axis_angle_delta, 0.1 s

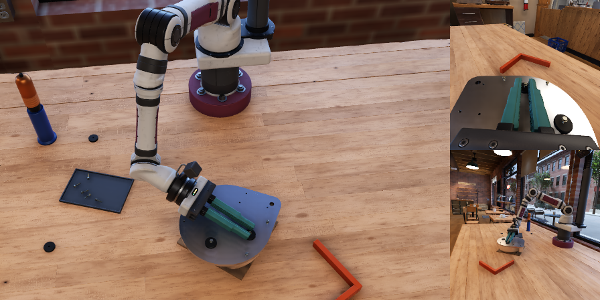R 473 -3 78, 54 79 -30, 82 -57 -3, 11. Camera 985 -111 954, -64 8 -77, 12 99 0

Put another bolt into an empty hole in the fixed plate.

position: 0.0 0.0 0.7
